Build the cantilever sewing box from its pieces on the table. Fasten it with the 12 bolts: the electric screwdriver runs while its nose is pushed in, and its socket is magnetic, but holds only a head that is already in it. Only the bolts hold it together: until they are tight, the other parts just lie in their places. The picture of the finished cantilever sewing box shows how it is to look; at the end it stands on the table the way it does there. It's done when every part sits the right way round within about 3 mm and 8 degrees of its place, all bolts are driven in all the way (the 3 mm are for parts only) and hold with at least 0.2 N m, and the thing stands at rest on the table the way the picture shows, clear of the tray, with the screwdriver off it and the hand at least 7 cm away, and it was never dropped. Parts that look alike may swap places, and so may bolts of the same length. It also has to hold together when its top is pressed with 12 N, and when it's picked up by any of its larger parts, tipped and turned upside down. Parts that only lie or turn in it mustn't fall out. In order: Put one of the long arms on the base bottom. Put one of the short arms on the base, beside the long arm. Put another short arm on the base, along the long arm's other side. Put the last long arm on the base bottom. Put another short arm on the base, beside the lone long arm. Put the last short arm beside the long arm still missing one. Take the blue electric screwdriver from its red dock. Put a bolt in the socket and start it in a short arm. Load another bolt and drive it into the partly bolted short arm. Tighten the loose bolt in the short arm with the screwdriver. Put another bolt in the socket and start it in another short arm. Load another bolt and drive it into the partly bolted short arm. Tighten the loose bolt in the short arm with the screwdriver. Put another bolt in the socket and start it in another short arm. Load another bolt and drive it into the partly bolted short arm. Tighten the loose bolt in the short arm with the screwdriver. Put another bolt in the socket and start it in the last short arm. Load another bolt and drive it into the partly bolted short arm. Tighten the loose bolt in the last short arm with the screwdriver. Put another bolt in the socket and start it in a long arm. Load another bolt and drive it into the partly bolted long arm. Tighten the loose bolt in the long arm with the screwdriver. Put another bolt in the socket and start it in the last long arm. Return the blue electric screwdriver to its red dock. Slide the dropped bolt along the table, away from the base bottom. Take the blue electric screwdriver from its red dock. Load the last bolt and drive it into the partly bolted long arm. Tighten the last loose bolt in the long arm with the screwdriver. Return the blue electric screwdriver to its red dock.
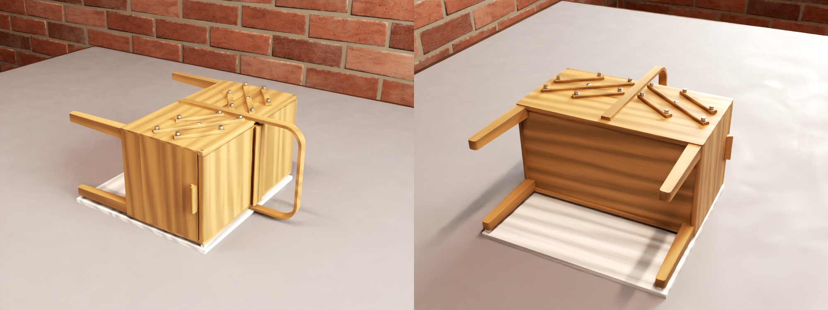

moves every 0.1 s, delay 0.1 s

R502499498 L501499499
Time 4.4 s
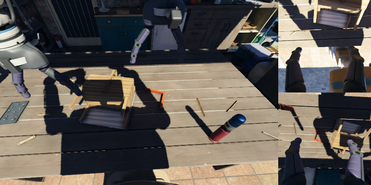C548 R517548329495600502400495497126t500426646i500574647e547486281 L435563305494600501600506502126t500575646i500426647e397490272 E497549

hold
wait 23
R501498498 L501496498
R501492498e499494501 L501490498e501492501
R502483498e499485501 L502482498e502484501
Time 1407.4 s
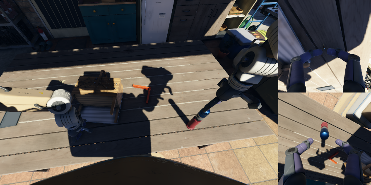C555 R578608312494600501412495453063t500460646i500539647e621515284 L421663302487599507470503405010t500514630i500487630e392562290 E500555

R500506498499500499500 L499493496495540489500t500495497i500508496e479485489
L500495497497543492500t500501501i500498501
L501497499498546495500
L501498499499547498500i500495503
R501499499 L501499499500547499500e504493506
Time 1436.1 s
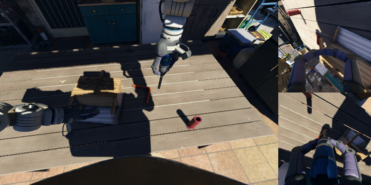C555 R527584339495600500412495453024t500479645i500520645e565502299 L457622311569562537434575497000t500507630i500494630e366550261 E500555

L540493510483481475500
L541492511482482474500
L541491509482483474500
L541491509481485474500
L539493509480486474500t500498499
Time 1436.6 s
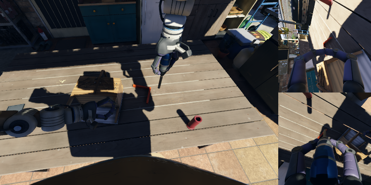C555 R527583339495600500412495453024t500479645i500520645e565501298 L476617318579541546481587454000t500507629i500494630e374562270 E500555

L540493510480487473500e527528513
L540493511480489473500
L540493511479491473500
L539493511478492473500
L537494510479494474500
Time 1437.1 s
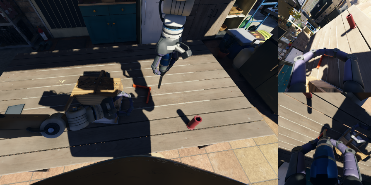C555 R527583339495600500412495453024t500479645i500520645e565501298 L495615325583520552531560426000t500507630i500494630e388576276 E500555

L538495510480495474500
L538496510482496477500
L536498511485498482500e538518504
L533500511489499487500
L530501511493500492500
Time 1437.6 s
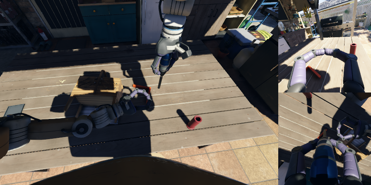C555 R526583339495600500412495453024t500479645i500520645e565501299 L514615331584502554553514417000t500507630i500494630e406589277 E500555

L527503509496500496500
L521504507
L514503505500499500500
L506501503500499500500
hold
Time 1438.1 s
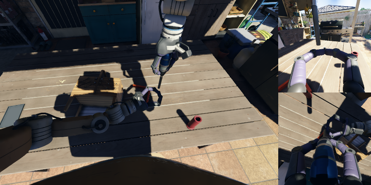C555 R526583339495600500412495453024t500479645i500520645e564501298 L526617336584499554554503416000t500507630i500494630e419593278 E500555

L500499499
hold
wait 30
L500498500
L499498502
R501497497e498497498 L498497503
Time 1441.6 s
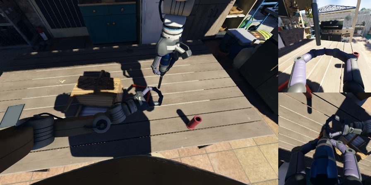C555 R526583339495600500412495453024t500479645i500520645e565501298 L526617337584499555555503416000t500507630i500494630e420593278 E500555

L497497503
R501497497 L498497503
L498497503
R501498498 L499497502
hold
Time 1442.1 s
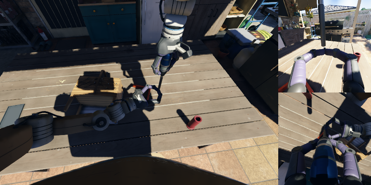C555 R527583338495600500412495453024t500479645i500520645e565500298 L525616339584499555555503416000t500507630i500494630e420592279 E500555

hold
R501498498
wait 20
L500498499t500497498i500506496
L499497499t500496498i500507495
L499496500
L500496500
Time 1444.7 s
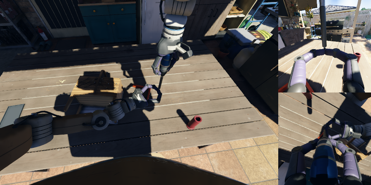C555 R527583338495600500412495453024t500479645i500520645e565500298 L525616339584499555555503416000t500507630i500494630e419592279 E500555

L500496499
L500495498
hold
hold
L501497499
hold
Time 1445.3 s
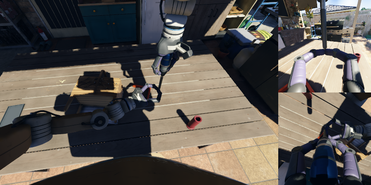C555 R527583338495600500412495453024t500479645i500520645e565500298 L525615339584499555555503416000t500507629i500494630e418592279 E500555

hold
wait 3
R500499499500486500500
R499499499500464500500e494493496
R499498499500449500500
R499498498500445500500
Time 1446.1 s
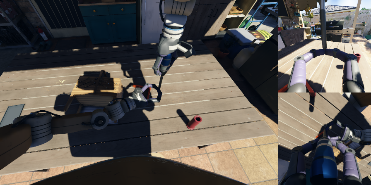C555 R526583339495600499425495434024t500479645i500520645e564499297 L525615339584499555555503416000t500507630i500494630e419592279 E500555

R500499498500445500500
R500499498500445501500
R500498498500444501500
R500498498501446501500e497498498
R500498499501473500500
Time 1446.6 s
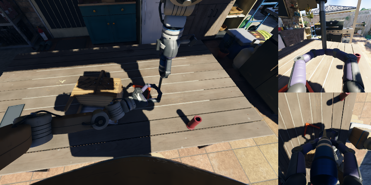C555 R524583337498600494515495401024t500479645i500520645e562494294 L525615339584499555555503416000t500507630i500494630e419592279 E500555

R500498499501515500500
R501498499500545500500
R501498499500554501500
R501498499500556500500
R501498498500556500500 Lt500496498
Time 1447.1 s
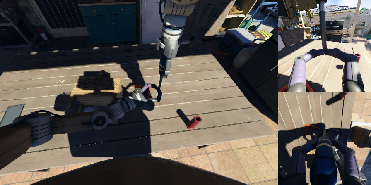C555 R524583338497600495490495401024t500479645i500520645e564497296 L525614339584499555555503416000t500507630i500494630e419591279 E500555

R501498498500555500500
R501498498500555500500e499505503
R500498498500541500500
R500498497500521500500 Li500508495
hold
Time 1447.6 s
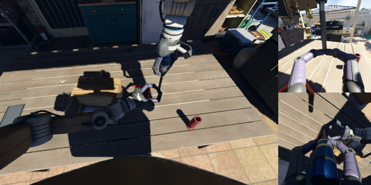C555 R527583338495600500413495452024t500479645i500520645e565501298 L525615339584499555555503416000t500507630i500494630e419592279 E500555

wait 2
Li500507495
Li500507496
L500497499t500497498i500506496
hold
Lt500497499
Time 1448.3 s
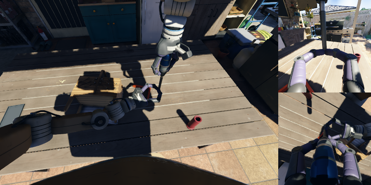C555 R527583338495600500412495453024t500479645i500520645e565501298 L525615339584499555555503416000t500507630i500494630e419592279 E500555

L501499499i500505497
L501501499
L500503499t500498499
L500504499
L500506498
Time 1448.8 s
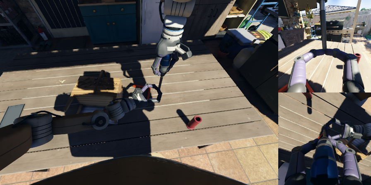C555 R527583338495600500412495453024t500479645i500520645e565501298 L525615339584499555555503416000t500507630i500494630e419592279 E500555

L500507498
L500507498
L500504499t500498499i500504498
L500502499
Lt500498499e502498504
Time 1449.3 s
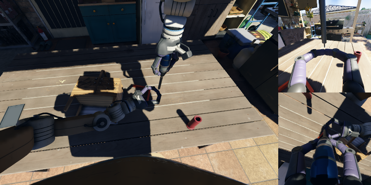C555 R527583338494600500412495453024t500479645i500520645e565501298 L525619339584499555555503416000t500506629i500495630e420593278 E500555

hold
Lt500497499
hold
hold
hold
Li500504498
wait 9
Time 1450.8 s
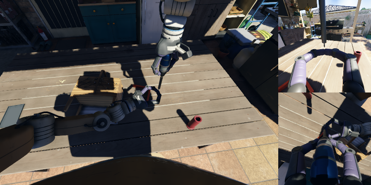C555 R527583338494600500412495453024t500479645i500520645e565501298 L525619339584499555555503416000t500505630i500495630e420592279 E500555

L494499496
L486500492
L480501488498500504500
R501498499 L480500486495500509500
R507499502 L488498489491501514500
